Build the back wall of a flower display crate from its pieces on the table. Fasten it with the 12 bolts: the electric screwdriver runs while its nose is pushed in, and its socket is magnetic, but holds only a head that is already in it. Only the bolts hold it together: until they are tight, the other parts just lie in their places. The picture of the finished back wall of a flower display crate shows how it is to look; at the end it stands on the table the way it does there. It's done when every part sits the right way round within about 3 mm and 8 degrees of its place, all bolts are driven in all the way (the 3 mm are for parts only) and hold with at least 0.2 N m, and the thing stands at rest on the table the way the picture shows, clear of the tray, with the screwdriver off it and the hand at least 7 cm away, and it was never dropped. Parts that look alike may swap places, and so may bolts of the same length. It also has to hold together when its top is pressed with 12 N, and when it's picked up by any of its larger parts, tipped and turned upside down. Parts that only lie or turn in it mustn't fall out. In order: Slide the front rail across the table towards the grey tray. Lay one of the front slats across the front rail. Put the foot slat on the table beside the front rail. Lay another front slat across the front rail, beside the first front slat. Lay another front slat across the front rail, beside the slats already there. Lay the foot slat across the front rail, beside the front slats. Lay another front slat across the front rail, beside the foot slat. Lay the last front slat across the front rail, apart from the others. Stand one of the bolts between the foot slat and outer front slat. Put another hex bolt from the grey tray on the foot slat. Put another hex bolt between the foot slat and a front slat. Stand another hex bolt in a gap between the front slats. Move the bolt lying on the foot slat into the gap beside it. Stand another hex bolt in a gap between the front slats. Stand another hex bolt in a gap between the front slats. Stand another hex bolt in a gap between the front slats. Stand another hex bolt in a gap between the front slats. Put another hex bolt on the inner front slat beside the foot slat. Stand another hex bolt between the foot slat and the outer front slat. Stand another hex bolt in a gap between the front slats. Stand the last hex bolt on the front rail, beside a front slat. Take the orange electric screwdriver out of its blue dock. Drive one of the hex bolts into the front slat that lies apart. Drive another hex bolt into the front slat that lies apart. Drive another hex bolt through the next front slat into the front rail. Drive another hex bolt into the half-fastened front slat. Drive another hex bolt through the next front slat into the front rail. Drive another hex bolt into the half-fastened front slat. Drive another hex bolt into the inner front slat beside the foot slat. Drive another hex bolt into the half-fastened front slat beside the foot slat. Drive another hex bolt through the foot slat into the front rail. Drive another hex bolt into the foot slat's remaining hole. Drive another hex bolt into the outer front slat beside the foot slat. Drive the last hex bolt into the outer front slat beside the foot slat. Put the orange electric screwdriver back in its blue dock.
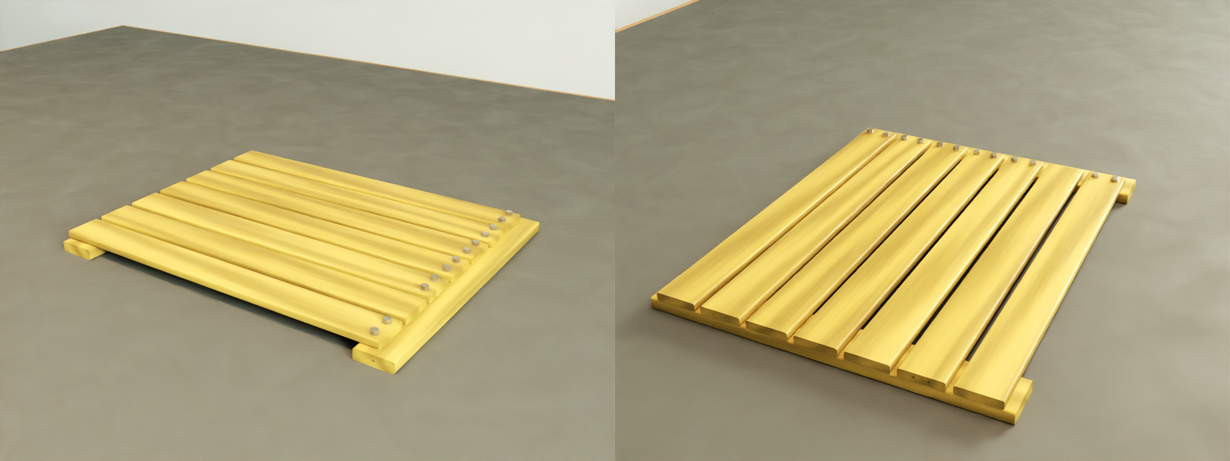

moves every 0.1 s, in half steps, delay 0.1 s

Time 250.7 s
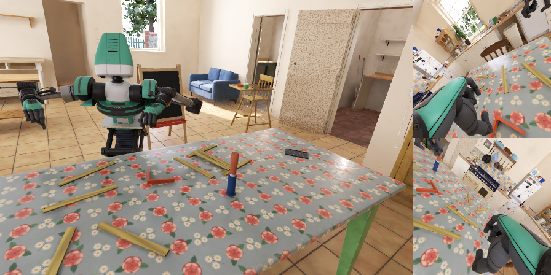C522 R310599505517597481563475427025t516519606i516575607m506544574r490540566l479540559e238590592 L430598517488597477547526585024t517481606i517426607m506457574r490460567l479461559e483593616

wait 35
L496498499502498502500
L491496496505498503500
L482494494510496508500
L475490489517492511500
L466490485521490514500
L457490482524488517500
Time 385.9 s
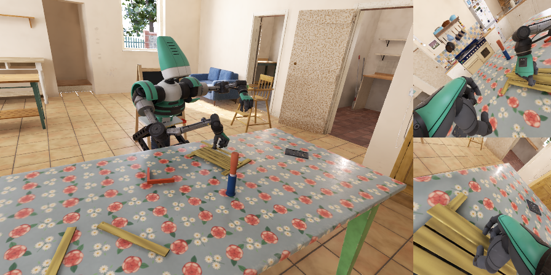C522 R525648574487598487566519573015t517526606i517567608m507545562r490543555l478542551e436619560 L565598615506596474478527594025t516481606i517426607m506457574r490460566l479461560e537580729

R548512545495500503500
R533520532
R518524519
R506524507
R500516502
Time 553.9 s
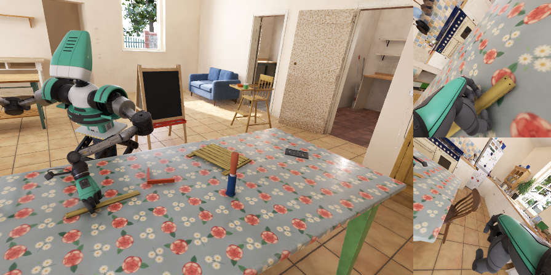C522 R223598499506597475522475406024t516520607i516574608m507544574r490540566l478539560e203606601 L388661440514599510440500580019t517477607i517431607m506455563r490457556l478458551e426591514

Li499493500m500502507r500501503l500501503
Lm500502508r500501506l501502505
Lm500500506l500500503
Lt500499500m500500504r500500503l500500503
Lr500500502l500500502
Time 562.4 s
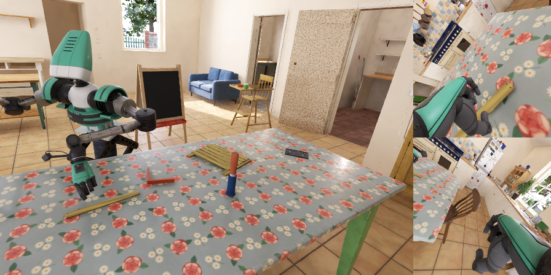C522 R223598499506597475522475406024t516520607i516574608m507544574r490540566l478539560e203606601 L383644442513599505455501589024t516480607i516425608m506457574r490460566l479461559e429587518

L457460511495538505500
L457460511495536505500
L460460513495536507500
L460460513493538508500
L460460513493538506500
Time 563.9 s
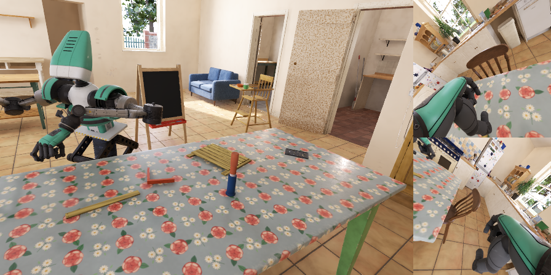C522 R223598499506597475522475406024t516520607i516574608m507544574r490540566l478539560e203606601 L348611450491599485553517583024t516480607i516425608m506457574r490460566l479461559e435582525

L459462511493536506500e492490489
L459462511495538505500
L465464509495534507500
L469472509497528505500
L478476505496520503500
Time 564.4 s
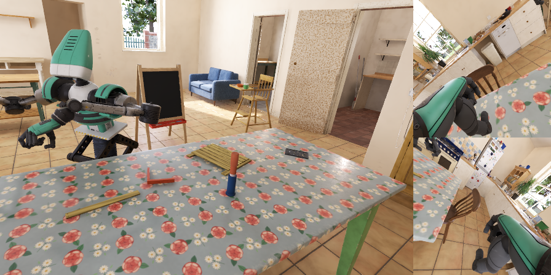C522 R223598499506597475522475406024t516520607i516574608m507544574r490540566l478539560e203605602 L337601453481597485576524560024t516480607i516425608m506457574r490460566l479461559e433580522

L484484503498514502500
L493490504498508502500
hold
hold
hold
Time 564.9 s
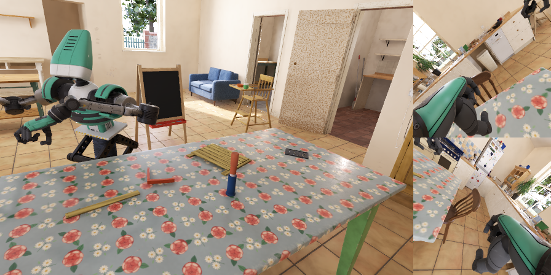C522 R223598499506597475522475406024t516520607i516574608m507544574r490540566l478539560e203605602 L334598454478596485581526553024t516480607i516425608m506457574r490460566l479461559e431580520

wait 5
B498501504
B492505514
B484510528
B476515542
B469518553
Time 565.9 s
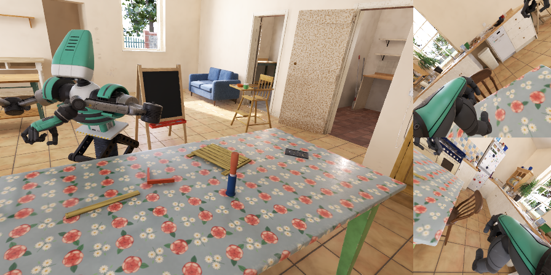C522 R229599496508597476525475407024t516520607i516574608m507544574r490540566l478539560e207605599 L343599456479597485579526556024t516480607i516425608m506457574r490460566l479461559e438580527

B463521563
B459523570
B457524574
B456524575
B458524573
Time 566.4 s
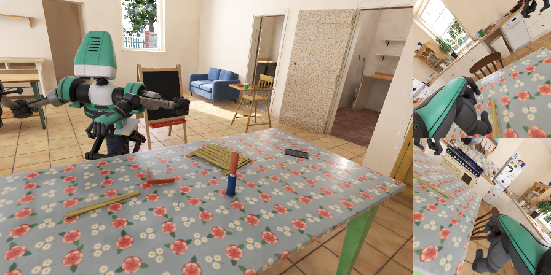C522 R270599491512597478544475414024t516520607i516574608m507544574r490540566l478539560e229605585 L390599476483596480565526571024t516480607i516425608m506457574r490460566l479461559e470580569

B461522567
B465520560
L496500499 B471517550
B479513537
B487508523
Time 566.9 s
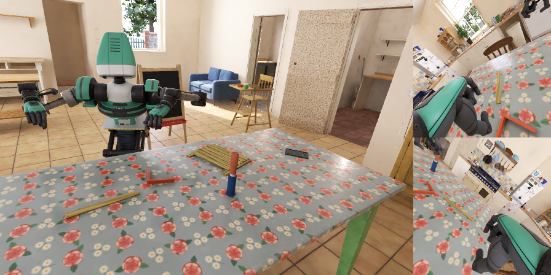C522 R321598497517597481565475429024t516520607i516574608m507544574r490540566l478539560e253605577 L440598514488596476544527586024t516480607i516425608m506457574r490460566l479461559e491580618

B495504511
B500506510
B503513520
B505522534
B507530547
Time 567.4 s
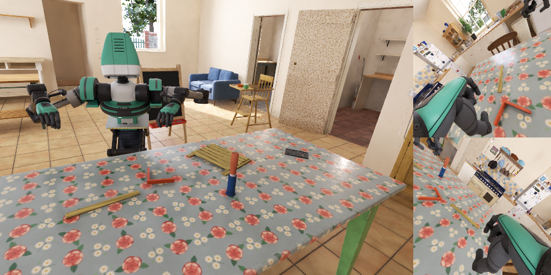C522 R331599498519597483569474433024t516519607i516574608m507544574r490540566l478539560e262605573 L449598521490597476539526588024t516480607i516425608m506457574r490460566l479461559e497580631

B508537557
B508543566
B508546571
B509547574
B509547574
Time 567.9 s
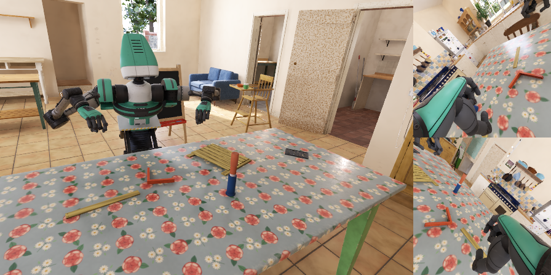C522 R389599496522597488583475450024t516520607i516574608m507544574r490540566l478539560e301605553 L498599545496597474518526595024t516480607i516425608m506457574r490460566l479461559e517580661

B508546572
B507542565
B507536557
B506529546
B505521533
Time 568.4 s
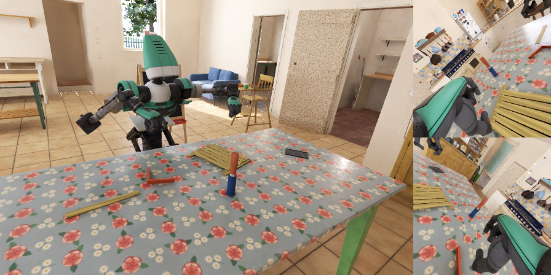C522 R449598509524597493593475473024t516520607i516574608m507544574r490540566l478539560e349605542 L543599584502596473493527596024t516480607i516425608m506457574r490460566l479461559e532580700

B503512518
hold
hold
hold
hold
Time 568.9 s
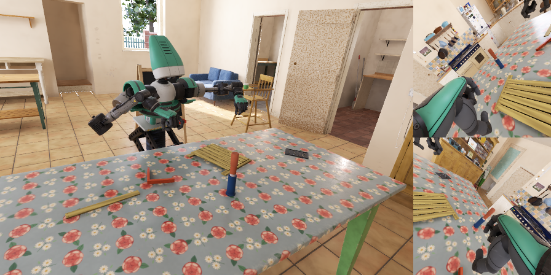C522 R463598514525597495594475479024t516520607i516574608m507544574r490540566l478539560e362605541 L552598595504596474487526596024t516480607i516425608m506457574r490460566l479461559e534580711

hold
hold
hold
hold
hold
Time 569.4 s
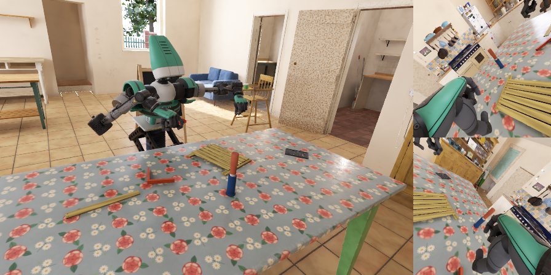C522 R463598514525597495594475479024t516520607i516574608m507544574r490540566l478539560e362605541 L552598595504596474487526596024t516480607i516425608m506457574r490460566l479461559e534580711

hold
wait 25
R498500498
R492504493500502500500
R485510487500504502500
R473518477503508504500
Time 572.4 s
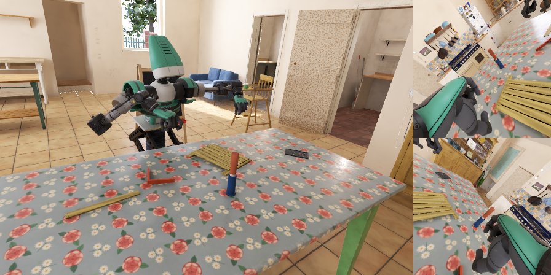C522 R462599513524597495594475478024t516520607i516574608m507544574r490540566l478539560e361605541 L552598595504596474487526596024t516480607i516425608m506457574r490460566l479461559e534580711

R462526463503512504500
R453536451503516504500
R445540444503520505500
R441542441504520507500
R440544439504520507500
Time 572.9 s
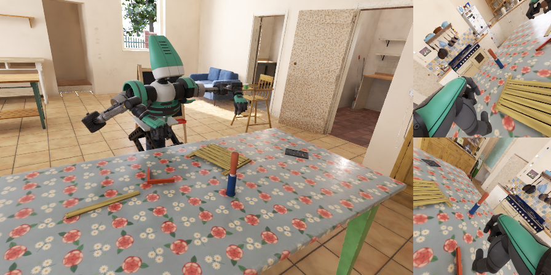C522 R451607502521598494592479466024t516520607i516574608m507544574r490540566l478539560e352604545 L552598595504596474487526596024t516480607i516425608m506457574r490460566l479461559e534580711

R438548439504520507500
R438550439503520505500
R438548439503520505500
R438546439504520507500
R438544439504520507500
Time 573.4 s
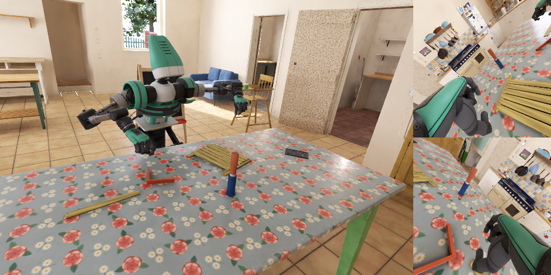C522 R433621484513599495584486447024t516520607i516574608m507544574r490540566l478539560e344601549 L552598595504596474487526596024t516480607i516425608m506457574r490460566l479461559e534580711

R439544441504520507500
R437544442504520507500
R437546442504520507500
R440546439504520507500
R442544437503520505500
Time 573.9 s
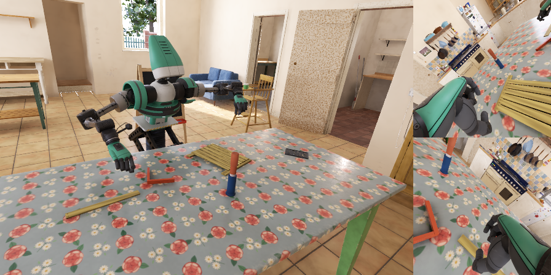C522 R416633468507600498573494432024t516520607i516574608m507544574r490540566l478539560e343602550 L552598595504596474487526596024t516480607i516425608m506457574r490460566l479461559e534580711

R442544437501520506500
R444546438502520508500
R450540445501516506500
R460532457501514504500
R472520473501510504500
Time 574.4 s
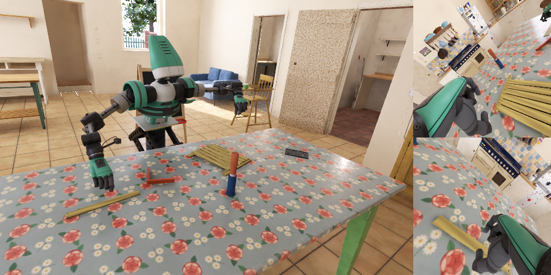C522 R402644454502600500562499422024t516520607i516574608m507544574r490540566l478539560e349605547 L552598595504596474487526596024t516480607i516425608m506457574r490460566l479461559e534580711

R483510485501506504500
hold
R498500500
hold
R500500500
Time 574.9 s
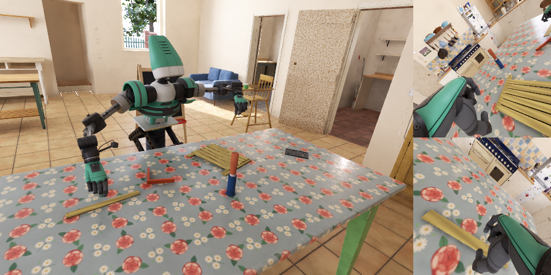C522 R398647450499600501558501419024t516520607i516574608m507544574r490540566l478539560e352606546 L552598595504596474487526596024t516480607i516425608m506457574r490460566l479461559e534580711

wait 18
R500502500
R504508501
R509520504
R515534505500498498500
R519544504
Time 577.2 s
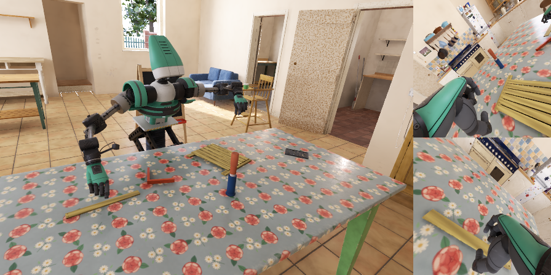C522 R399651450500600501558501419024t516520607i516574608m507544574r490540566l478539560e352607546 L552598595504596474487526596024t516480607i516425608m506457574r490460566l479461559e534580711

R517544505
R513540503
R507530503498498500500
R502522502
R498512500500500500500
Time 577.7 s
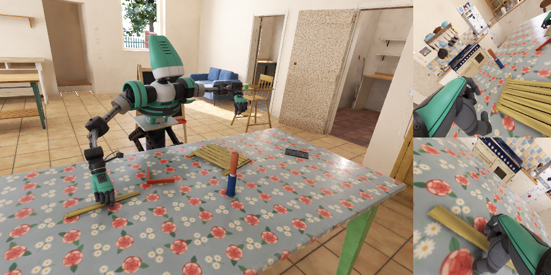C522 R403661451500600500560500420024t516520607i516574608m507544574r490540566l478539560e354611547 L552598595504596474487526596024t516480607i516425608m506457574r490460566l479461559e534580711

R498508500
hold
Ri500501501
Rt501503500i501497501
Rt501504500i501496501
Rt501508500
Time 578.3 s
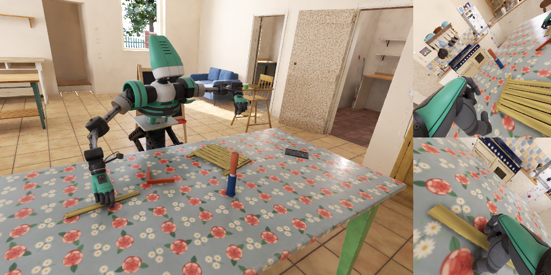C522 R403661451500600500559500420024t516520606i517574607m507544574r490540566l478539560e355612547 L552598595504596474487526596024t516480607i516425608m506457574r490460566l479461559e534580711

Rt501505500i500495500
Rt500502500
Rt500501500i500496500
Rt500497500i500500501
Rt500500499i500498500m500500499r500500499l501500499
Rt500503499i501496499m500500497r500500497l501500497
Ri501495499
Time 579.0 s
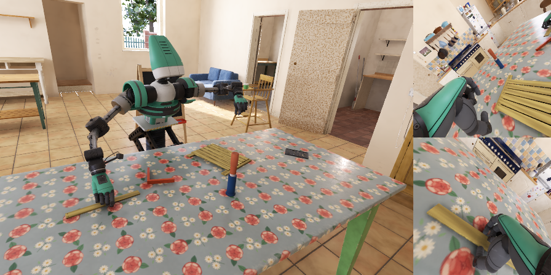C522 R403662451500600500559500419017t517524606i517568607m507544574r490540566l479539559e355612547 L552598595504596474487526596024t516480607i516425608m506457574r490460566l479461559e534580711

Rt501505499i501494499m500500497r500500497l501500497
Rt500505499m500500497r500500497l501500498
Rm500500497l500500498
Rm500500497r500500497l500500498
Rm500500497l500500498
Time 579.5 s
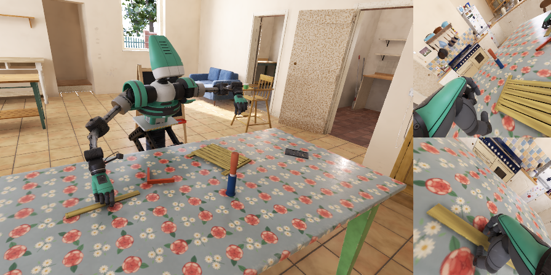C522 R402662451500600500559500419015t517526606i518568607m507544569r490540561l479539555e355612547 L552598595504596474487526596024t516480607i516425608m506457574r490460566l479461559e534580711

Rm500500497r500501497l500501498
R500504502m500500497l500501498
R500498502m500500497
R500488502m500501498r499501498l500501499
R498474502i501493498l500501499
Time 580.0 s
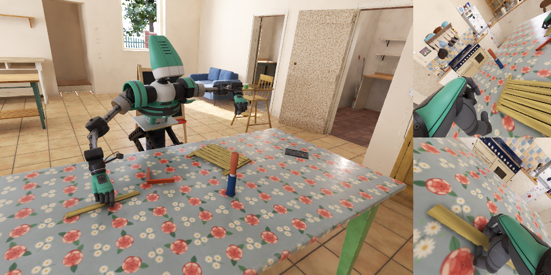C522 R402661451500600500559500419015t517526606i517568607m507544565r490541558l479540552e355612547 L552598595504596474487526596024t516480607i516425608m506457574r490460566l479461559e534580711

R506462507500496500500m500501499r500501499
R515456515500492500500r500502499l500501499
R530462528500486498500
R544470542499478496500
R557482558501472496500
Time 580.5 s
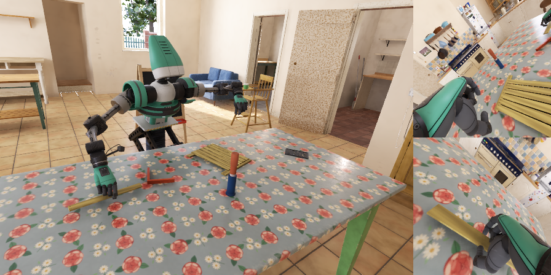C522 R406653454501600500564500423015t517526606i517567608m507545563r490543556l478542551e352609547 L552598595504596474487526596024t516480607i516425608m506457574r490460566l479461559e534580711

R565490568501466496500e486500509
R571496573501464494500
R571496573501464494500
R575496574501462494500
R575498574501462494500
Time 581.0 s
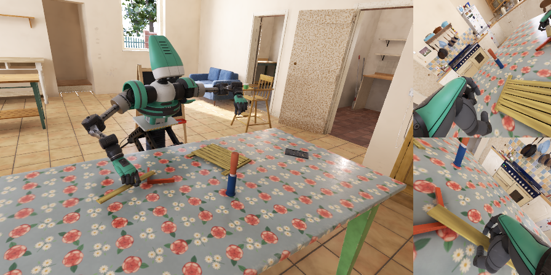C522 R423650472505600500584496445015t517526606i517567608m507545563r490543556l478542551e349610549 L552598595504596474487526596024t516480607i516425608m506457574r490460566l479461559e534580711

R575498574501462494500
R571498575501464494500
R571498575501464494500
R573498575501462494500
R575496574501462494500
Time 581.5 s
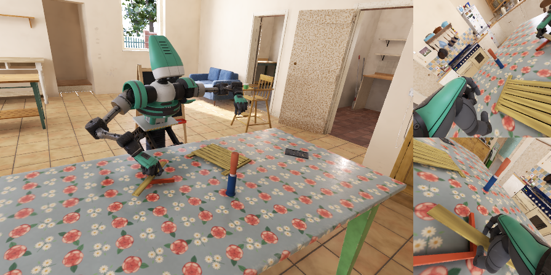C522 R443650492509600503597492477015t517526606i517567608m507545563r490543556l478542551e354615550 L552598595504596474487526596024t516480607i516425608m506457574r490460566l479461559e534580711

R574496572501464494500
R574496570501464496500
R572498571501464496500
R574496570501464494500
R574494572501464494500
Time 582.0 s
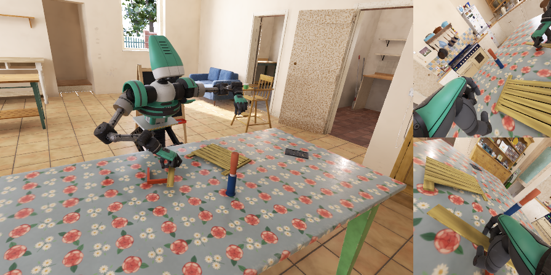C522 R463649512512599507599487512015t517526606i517567608m507545563r490543556l478542551e366621548 L552598595504596474487526596024t516480607i516425608m506457574r490460566l479461559e534580711

R574494572501462494500
R574494572501462494500
R574494572501464494500
R574496572501464494500
R572498571499464494500
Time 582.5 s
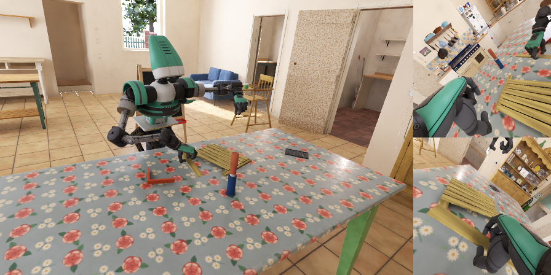C522 R484647531514598512588482544015t517526606i517567608m507545563r490543556l478542551e385625547 L552598595504596474487526596024t516480607i516425608m506457574r490460566l479461559e534580711

R572500569499466494500
R561508559501472494500
R547516547501478496500
R529524529500486498500
R515526515500492498500
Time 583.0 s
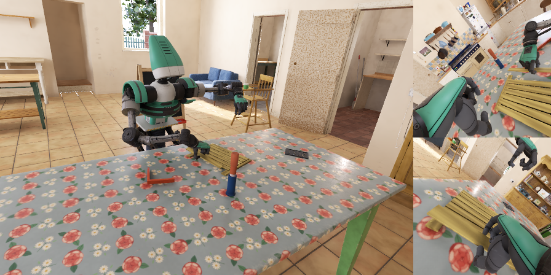C522 R501649548514598516571478567015t517526606i517567608m507545563r490543556l478542551e403625550 L552598595504596474487526596024t516480607i516425608m506457574r490460566l479461559e534580711

R508522507
R503514504
R500506500
hold
hold
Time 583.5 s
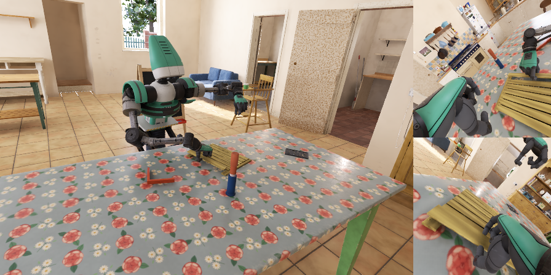C522 R503654550515597517568478570015t517526606i517567608m507545563r490543556l478542551e406626552 L552598595504596474487526596024t516480607i516425608m506457574r490460566l479461559e534580711

hold
Rt501505498
hold
hold
Rt500505498
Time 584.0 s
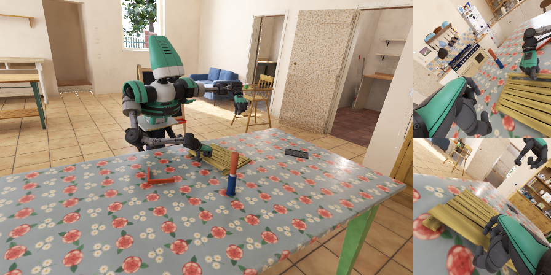C522 R503654550515597517568478570015t518526607i517567608m507545563r490543556l478542551e406626552 L552598595504596474487526596024t516480607i516425608m506457574r490460566l479461559e534580711

hold
hold
R500500500
hold
hold
hold
Rt499505498
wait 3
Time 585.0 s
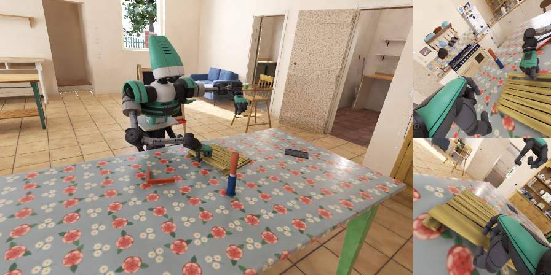C522 R503654550515597517568478570015t517526607i517567608m507545563r490543556l478542551e406626552 L552598595504596474487526596024t516480607i516425608m506457574r490460566l479461559e534580711

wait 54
R498502500500498500500
R498506498498496500500
R500510498498494500500
R500512500500494498500
R500512502
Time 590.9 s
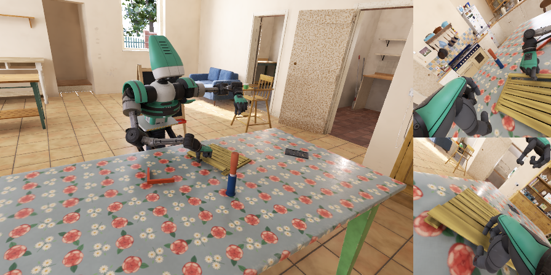C522 R503656550514598516566478572015t517526607i517567608m507545563r490543556l478542551e406626552 L552598595504596474487526596024t516480607i516425608m506457574r490460566l479461559e534580711

R500510500
R500506500
R500504500
hold
hold
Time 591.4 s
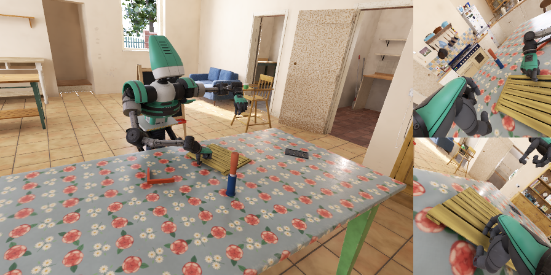C522 R503658550515597517565478573015t517526607i517567608m507545563r490543556l478542551e406627553 L552598595504596474487526596024t516480607i516425608m506457574r490460566l479461559e534580711

R498500500
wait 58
R500496500
hold
R502496502500502500500
R502498502500504500500
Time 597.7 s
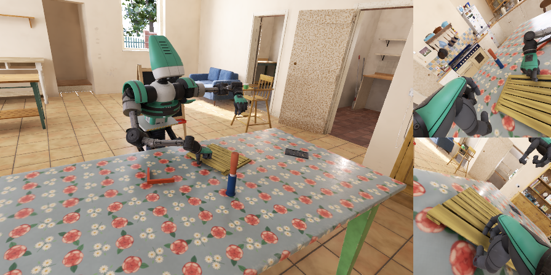C522 R503658550515598517565478573015t517526606i517567608m507545563r490543556l478542551e406627552 L552598595504596474487526596024t516480607i516425608m506457574r490460566l479461559e534580711

R500500502
R498502500
R498502500
R500502500
hold
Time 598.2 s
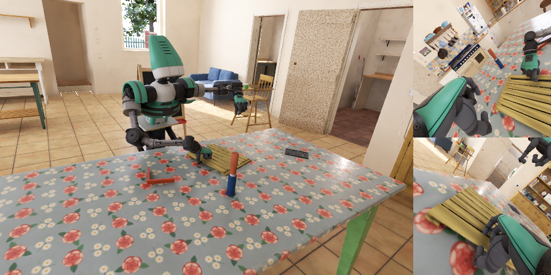C522 R503658550515598517566478571015t517526606i517567608m507545563r490543556l478542551e406627553 L552598595504596474487526596024t516480607i516425608m506457574r490460566l479461559e534580711

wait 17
Ri501493497
hold
hold
hold
hold
hold
hold
hold
hold
hold
hold
hold
Rt500504499
hold
hold
hold
hold
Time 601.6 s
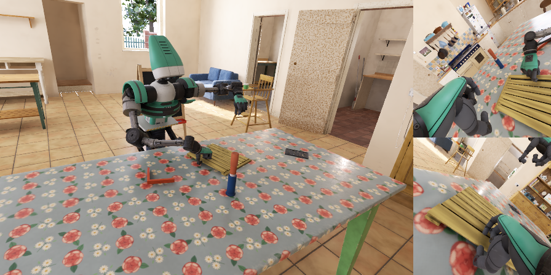C522 R503658550515598516566478571015t517526606i517567608m507545563r490543556l478542551e406627553 L552598595504596474487526596024t516480607i516425608m506457574r490460566l479461559e534580711

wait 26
R500496500
R500494500
R502496502
hold
R500502502
R500502500
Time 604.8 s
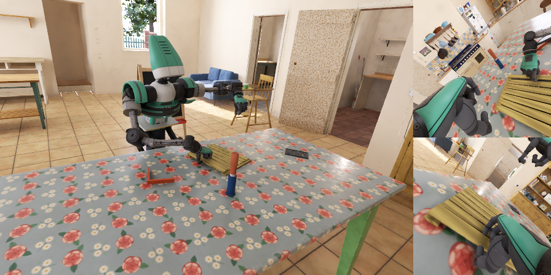C522 R504658550515598517566478571015t517526607i517567608m507545563r490543556l478542551e406627553 L552598595504596474487526596024t516480607i516425608m506457574r490460566l479461559e534580711

R500502500
hold
R500500502
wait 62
R500498500
R500496500
R498494498
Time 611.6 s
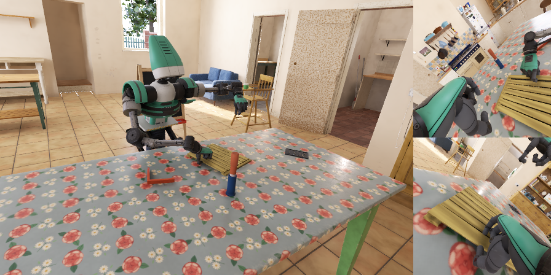C522 R504658551515598517566478571015t517526607i517567608m507545563r490543556l478542551e406627553 L552598595504596474487526596024t516480607i516425608m506457574r490460566l479461559e534580711

hold
R498500498
R498502498
R500502498
R500502500
